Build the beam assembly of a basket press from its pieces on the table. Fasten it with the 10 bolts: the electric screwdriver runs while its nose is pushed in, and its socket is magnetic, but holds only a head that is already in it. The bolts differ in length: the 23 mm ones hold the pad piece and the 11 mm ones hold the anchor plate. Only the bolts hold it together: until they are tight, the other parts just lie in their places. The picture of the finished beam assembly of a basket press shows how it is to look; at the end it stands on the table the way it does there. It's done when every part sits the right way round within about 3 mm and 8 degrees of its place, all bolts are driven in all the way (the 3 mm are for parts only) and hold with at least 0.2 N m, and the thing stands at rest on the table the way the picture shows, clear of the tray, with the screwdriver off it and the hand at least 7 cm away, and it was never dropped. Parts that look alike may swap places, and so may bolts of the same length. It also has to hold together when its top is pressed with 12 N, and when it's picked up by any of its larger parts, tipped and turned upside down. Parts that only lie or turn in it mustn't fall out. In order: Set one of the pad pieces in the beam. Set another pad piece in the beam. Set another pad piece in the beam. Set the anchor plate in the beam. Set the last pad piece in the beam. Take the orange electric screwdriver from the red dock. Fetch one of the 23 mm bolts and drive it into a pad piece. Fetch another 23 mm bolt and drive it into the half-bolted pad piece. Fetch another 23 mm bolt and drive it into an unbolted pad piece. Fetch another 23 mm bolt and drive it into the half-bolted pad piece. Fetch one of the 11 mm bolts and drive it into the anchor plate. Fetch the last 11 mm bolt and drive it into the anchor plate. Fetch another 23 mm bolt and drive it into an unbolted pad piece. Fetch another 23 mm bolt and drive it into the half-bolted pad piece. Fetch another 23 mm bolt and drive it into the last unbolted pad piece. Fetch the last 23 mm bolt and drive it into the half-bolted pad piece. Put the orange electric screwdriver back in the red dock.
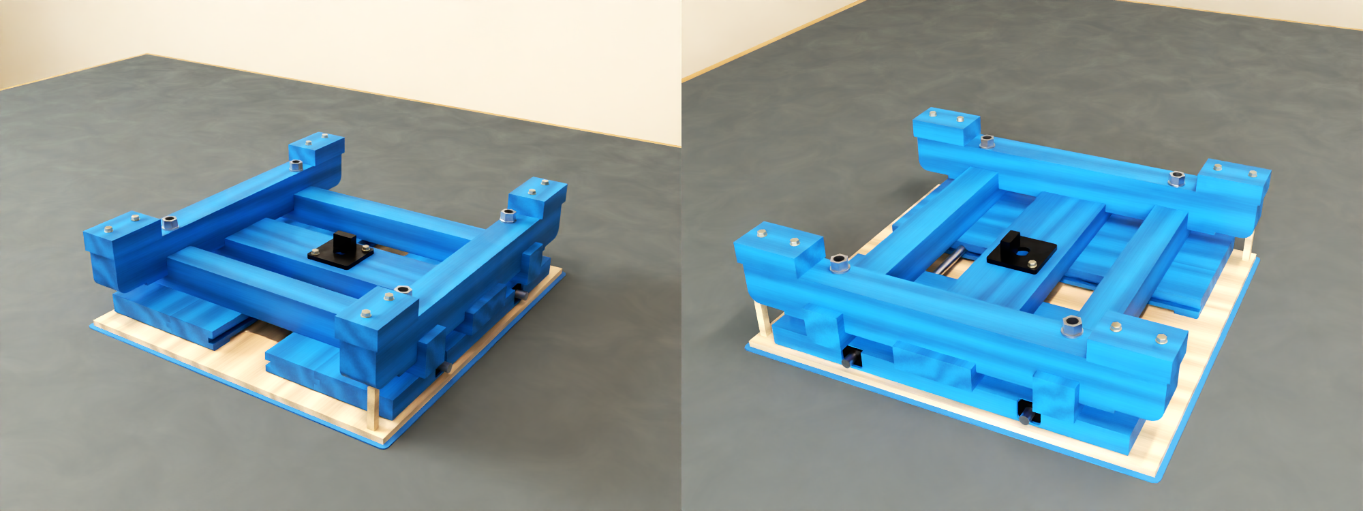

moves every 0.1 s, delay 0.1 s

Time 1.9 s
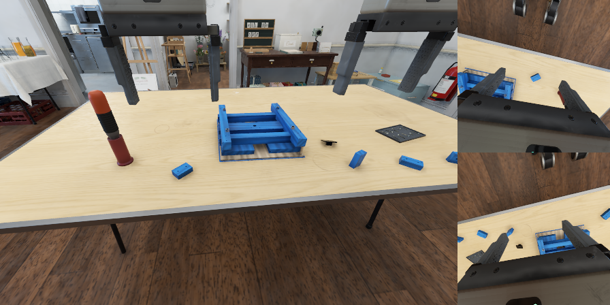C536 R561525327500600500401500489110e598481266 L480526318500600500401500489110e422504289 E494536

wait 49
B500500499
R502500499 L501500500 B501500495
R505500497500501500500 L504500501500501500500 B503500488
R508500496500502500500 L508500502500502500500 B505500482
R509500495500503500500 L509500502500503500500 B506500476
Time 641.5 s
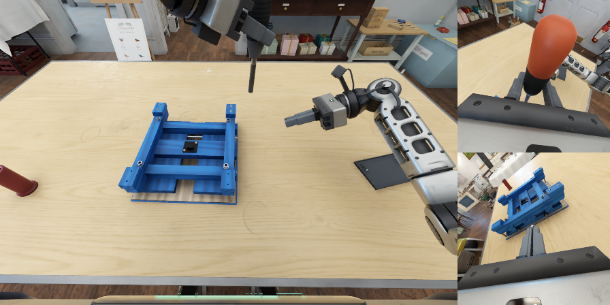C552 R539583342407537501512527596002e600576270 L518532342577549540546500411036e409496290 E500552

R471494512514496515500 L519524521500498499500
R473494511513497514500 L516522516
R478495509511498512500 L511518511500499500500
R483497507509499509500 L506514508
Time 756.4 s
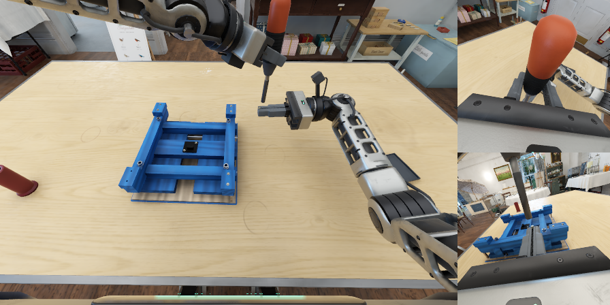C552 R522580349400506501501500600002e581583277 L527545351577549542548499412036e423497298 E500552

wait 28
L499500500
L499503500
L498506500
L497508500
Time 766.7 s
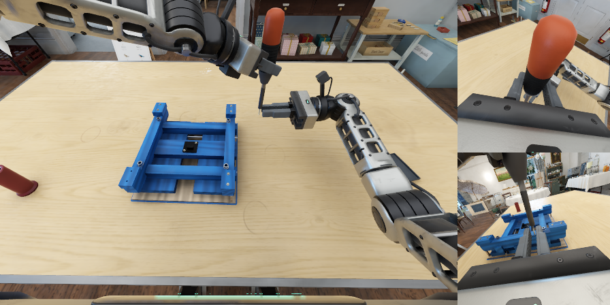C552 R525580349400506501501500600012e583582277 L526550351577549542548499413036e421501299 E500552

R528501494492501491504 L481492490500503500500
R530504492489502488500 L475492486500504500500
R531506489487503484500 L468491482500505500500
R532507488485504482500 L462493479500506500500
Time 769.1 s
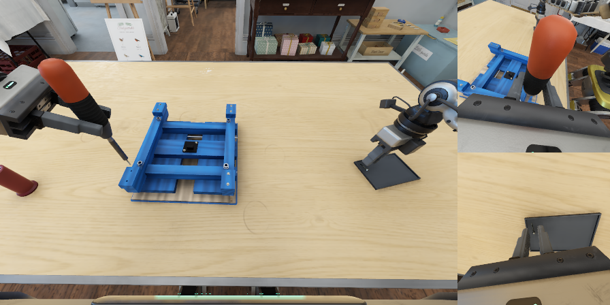C552 R604607324490599497593511534018e623555255 L446555310588548507508499400036e371528239 E500552

R500503500
R500501500
hold
hold
hold
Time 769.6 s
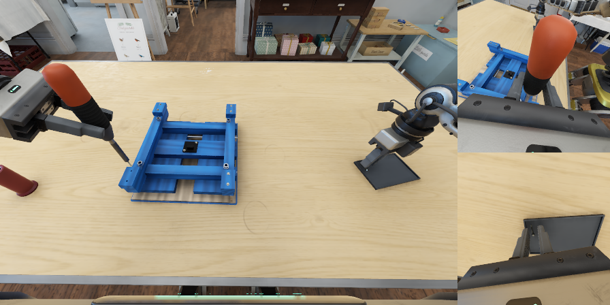C552 R604609324490599496593511534018e623555255 L446556310588548507508499400036e371528239 E500552

hold
hold
hold
hold
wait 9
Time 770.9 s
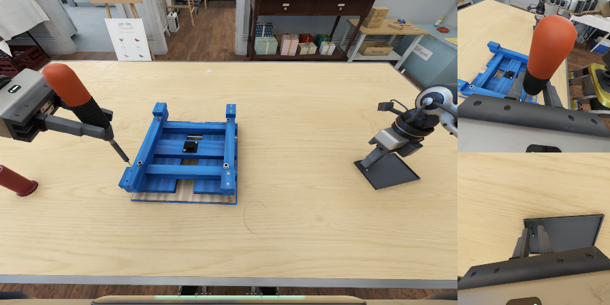C552 R604609324490599496593511534018e623555255 L446556310588548507508499400036e371528239 E500552

hold
hold
hold
hold
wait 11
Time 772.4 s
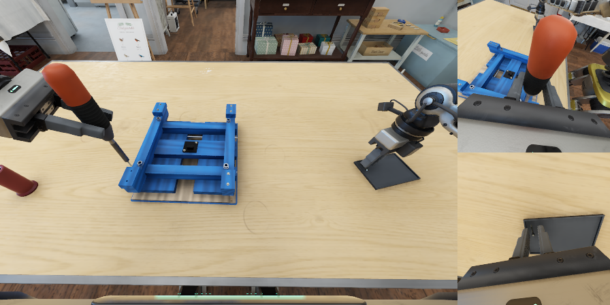C552 R604609324490599496593511534018e623555255 L446556310588548507508499400036e371528239 E500552

hold
hold
hold
hold
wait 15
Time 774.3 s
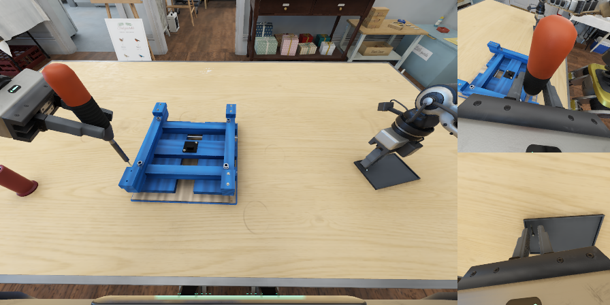C552 R604609324490599496593511534018e623555255 L446556310588548507508499400036e371528239 E500552

hold
hold
hold
hold
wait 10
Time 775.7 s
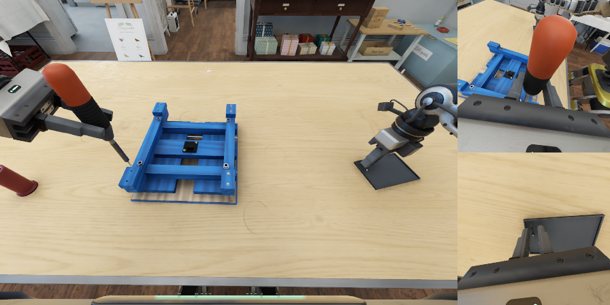C552 R604609324490599496593511534018e623555255 L446556310588548507508499400036e371528239 E500552

hold
hold
hold
hold
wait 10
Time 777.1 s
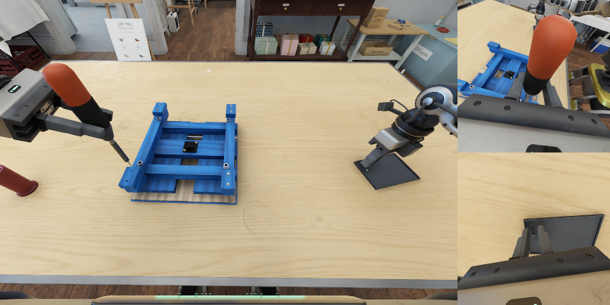C552 R604609324490599496593511534018e623555255 L446556310588548507508499400036e371528239 E500552

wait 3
R500501500
R500502500 L500500497
R500504500 L500501494
R500505499500499500500 L499501494
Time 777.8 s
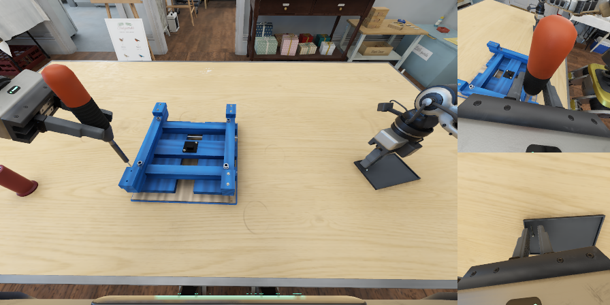C552 R604610324490599497593511534018e623555255 L446556309588548507508499400036e371528238 E500552

R500506499 L499501496
R500505500 L499502498
R500504500 L500503499
L500502500
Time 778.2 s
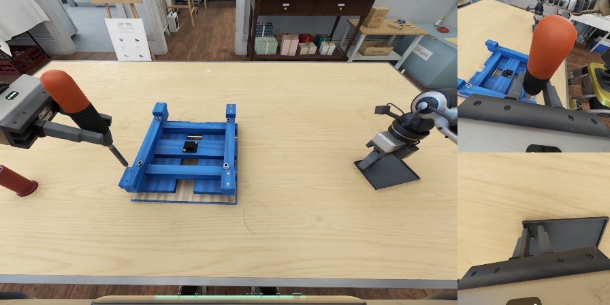C552 R604612324490599496593511535018e622556255 L446557308588548507508499400036e371528236 E500552

L500502500
L500502500
L500503500
hold
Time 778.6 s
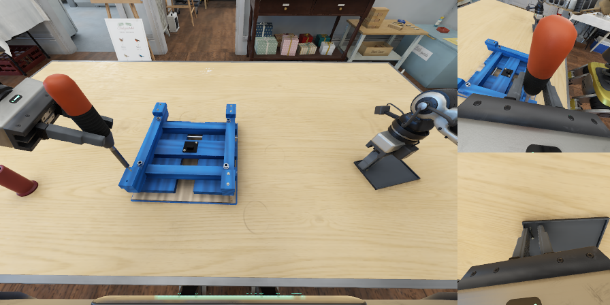C552 R604612324490599497593511535018e622556255 L446559308588548507508500400036e371528236 E500552

hold
hold
hold
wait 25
R500501500499500500494 L500500500
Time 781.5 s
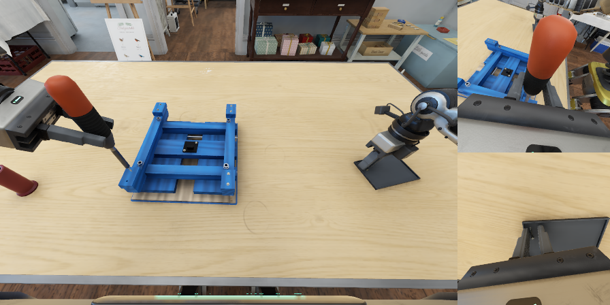C552 R604612324490599497593511535018e622556255 L446559308588548507508499400036e371528237 E500552

L500501500
R500502500501500498490 L500503500
R500502500502500496500 L500505500
R500501500502500494500 L500506500
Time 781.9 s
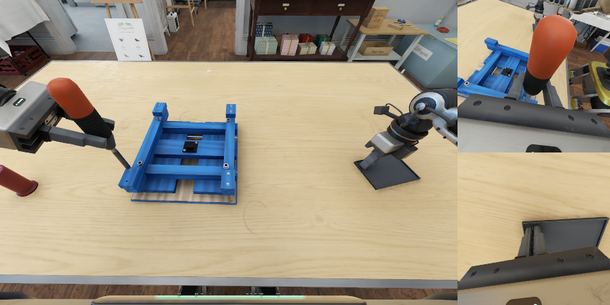C552 R604612324492600497593509535005e622556255 L446560308588548507508499400036e371528237 E500552

R500502500502500494500 L500504500
R500502499502500496500 L500503500
R501501497501500498500 L500502500
R501501496
